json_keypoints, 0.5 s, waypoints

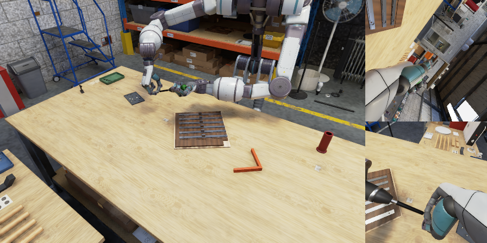R 571 -417 139, -32 37 -87, 87 -25 -42, 0, tips 24 49 133, 28 65 135, 9 55 84. L 633 -253 294, 44 -35 83, -88 -1 47, 0, tips 85 -117 98, 32 -63 101, 7 -58 96. Base. Camera 1591 313 844, -70 -39 -60, -47 88 -3
{"right": {"points": [609.2, -460.7, 244.2, 562.5, -414.2, 143.4, 580.0, -419.1, 135.0], "thumb": [24.1, 49.3, 133.2], "index": [27.8, 64.8, 135.0], "middle": [8.7, 54.9, 83.7]}, "left": {"points": [580.2, -211.7, 195.1, 624.4, -253.4, 299.1, 642.1, -253.2, 289.7], "thumb": [84.8, -116.6, 98.1], "index": [31.7, -62.8, 101.2], "middle": [6.9, -58.1, 95.8]}, "base": [0.0, 0.0, 0.000]}

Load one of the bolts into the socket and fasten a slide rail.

{"right": {"points": [604.0, -467.1, 243.2, 560.6, -420.9, 140.9, 578.2, -426.2, 133.0], "thumb": [24.8, 51.5, 131.7], "index": [28.5, 63.6, 133.7], "middle": [8.7, 55.2, 83.6]}, "left": {"points": [579.9, -210.3, 196.9, 623.7, -253.0, 300.6, 641.4, -252.8, 291.3], "thumb": [83.1, -117.4, 98.3], "index": [31.7, -62.0, 98.3], "middle": [6.9, -58.0, 92.8]}, "base": [0.6, 0.5, 0.000]}
